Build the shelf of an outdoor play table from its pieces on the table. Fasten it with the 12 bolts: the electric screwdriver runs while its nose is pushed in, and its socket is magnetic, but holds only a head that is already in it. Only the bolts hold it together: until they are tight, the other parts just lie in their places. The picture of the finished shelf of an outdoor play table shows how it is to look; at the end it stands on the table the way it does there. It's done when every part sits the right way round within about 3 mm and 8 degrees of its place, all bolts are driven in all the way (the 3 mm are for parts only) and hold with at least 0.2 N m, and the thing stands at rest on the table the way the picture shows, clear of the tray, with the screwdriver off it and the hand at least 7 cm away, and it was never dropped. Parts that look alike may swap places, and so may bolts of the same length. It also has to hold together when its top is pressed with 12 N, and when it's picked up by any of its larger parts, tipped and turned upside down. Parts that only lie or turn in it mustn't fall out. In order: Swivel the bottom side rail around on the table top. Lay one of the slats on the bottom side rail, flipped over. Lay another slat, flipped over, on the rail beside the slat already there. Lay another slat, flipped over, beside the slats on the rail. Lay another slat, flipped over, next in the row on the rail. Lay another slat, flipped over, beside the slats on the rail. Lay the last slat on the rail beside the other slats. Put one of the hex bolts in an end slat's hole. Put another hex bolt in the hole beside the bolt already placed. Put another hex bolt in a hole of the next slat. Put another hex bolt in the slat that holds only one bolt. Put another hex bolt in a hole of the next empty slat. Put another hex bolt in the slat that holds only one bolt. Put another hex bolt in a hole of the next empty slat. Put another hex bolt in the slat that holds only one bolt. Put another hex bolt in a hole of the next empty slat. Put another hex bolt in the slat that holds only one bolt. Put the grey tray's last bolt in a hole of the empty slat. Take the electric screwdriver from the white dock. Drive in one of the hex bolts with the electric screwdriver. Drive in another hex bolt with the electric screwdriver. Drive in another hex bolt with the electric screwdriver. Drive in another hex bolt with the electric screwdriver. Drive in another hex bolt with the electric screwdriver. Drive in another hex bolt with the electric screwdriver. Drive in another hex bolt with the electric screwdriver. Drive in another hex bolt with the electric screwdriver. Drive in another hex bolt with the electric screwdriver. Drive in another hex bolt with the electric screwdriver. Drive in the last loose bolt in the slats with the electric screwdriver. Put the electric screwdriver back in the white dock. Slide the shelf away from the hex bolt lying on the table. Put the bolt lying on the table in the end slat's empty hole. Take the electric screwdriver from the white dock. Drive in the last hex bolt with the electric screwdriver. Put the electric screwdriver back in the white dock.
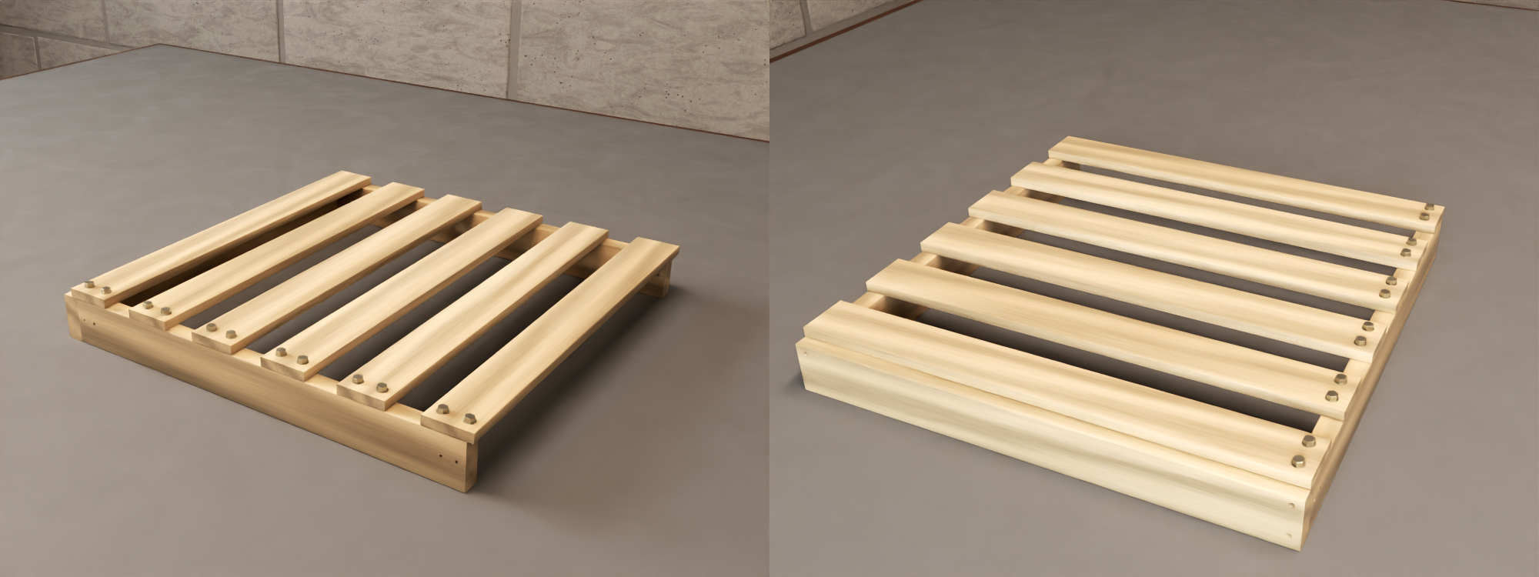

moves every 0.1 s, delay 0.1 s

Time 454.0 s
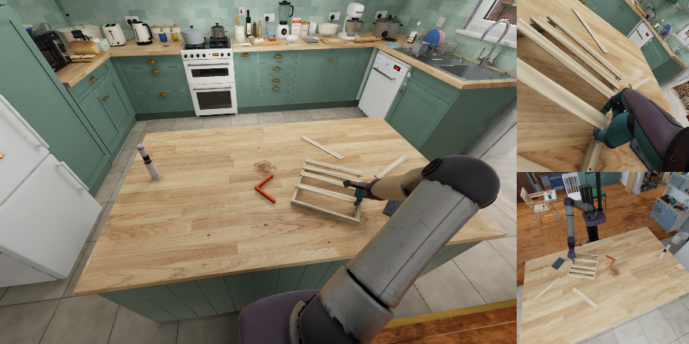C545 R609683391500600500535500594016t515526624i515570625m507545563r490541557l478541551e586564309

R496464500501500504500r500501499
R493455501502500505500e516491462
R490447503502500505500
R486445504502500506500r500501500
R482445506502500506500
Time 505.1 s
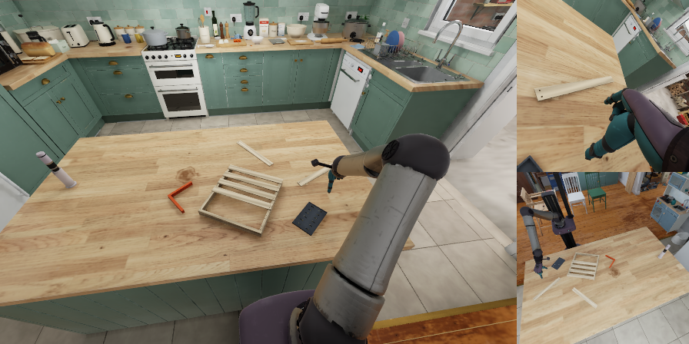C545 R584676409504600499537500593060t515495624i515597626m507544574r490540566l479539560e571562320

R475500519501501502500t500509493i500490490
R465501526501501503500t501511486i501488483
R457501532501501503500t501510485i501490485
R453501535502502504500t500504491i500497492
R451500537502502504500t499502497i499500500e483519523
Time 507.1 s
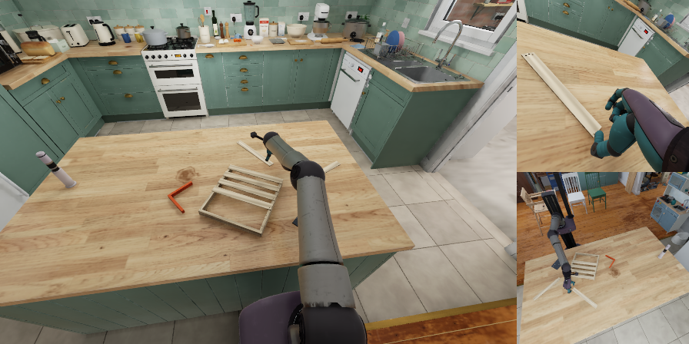C545 R515685463485599507545500589028t516517607i516577608m507544574r490540566l479539560e535608351

hold
R501502499
hold
hold
hold
hold
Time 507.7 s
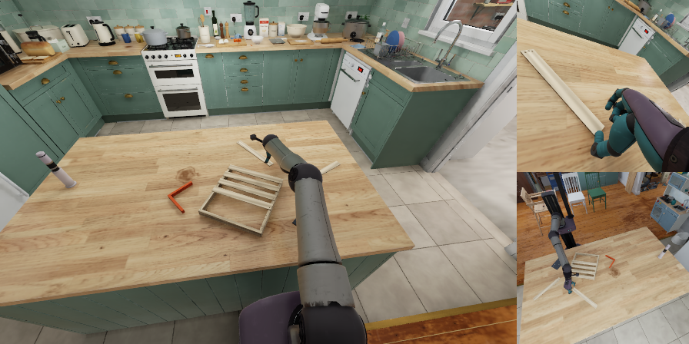C545 R515687464485599508545500589028t516517607i516577608m507544574r490540566l479539560e534610351

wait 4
R500500499
R500504499
R500508498
R500514498
R500519498500501500500
R500521498
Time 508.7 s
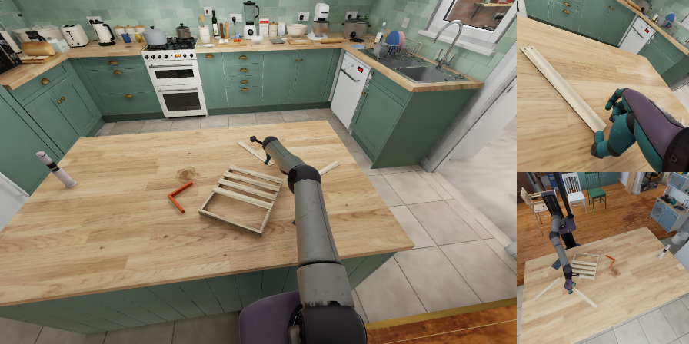C545 R515690464485599508545500589028t516517607i516577608m507544574r490540566l479539560e534611352

R500519498
R501515498
R501511499
R501506499
R501503499
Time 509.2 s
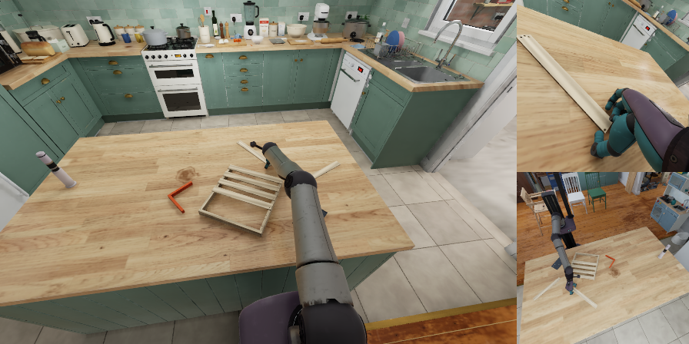C545 R515698463485599508546500589028t516517607i516577608m507544574r490540566l479539560e532618352

R501501498t499499500
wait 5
R501500499t500504500i501495500
R501499499
Ri500495500
Rt500503500i500495500
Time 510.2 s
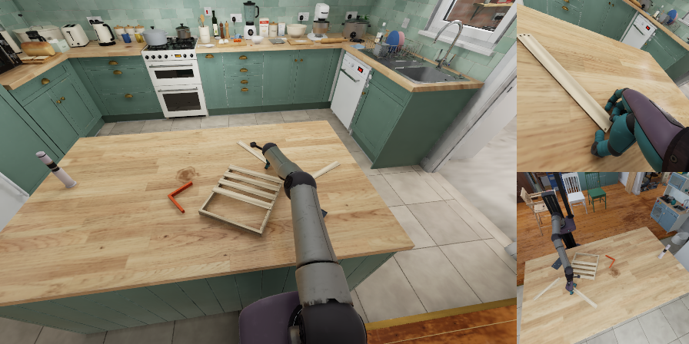C545 R515698464485599508546500589024t516519607i517574608m507544574r490540566l479539560e532619352

Ri501495500
Rt501502500i501495500
Rt500498499i500499499
Rt500502499i500497498m500500499r500500498l500500499
Rt500505498i501494497m500500497r500500497l500500497
Rt500507499i501494498l501500497
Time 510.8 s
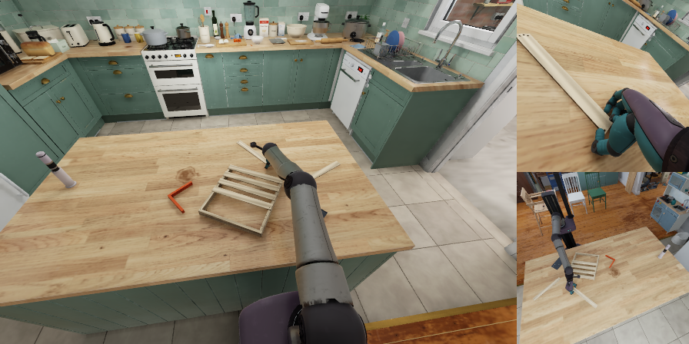C545 R515698464485599508546500589019t517522606i517569607m507544573r490540565l479539558e532618352

Rt500507498i501491498m500500497r500500497
Rt500507498m500500497r500500497l501501498
Rm500500497l500500498
R500499498t500508497m500500497r500500497l500500498
Rm500500497l500500498
